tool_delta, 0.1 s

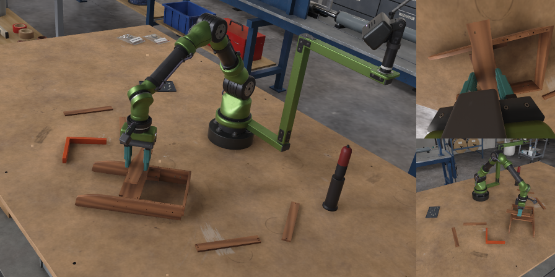R -113 845 1247, 0 100 0, 99 0 -13, 44. Camera 1696, 6 51 86, 99 -11 0

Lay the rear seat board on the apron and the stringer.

R457520501500500496490
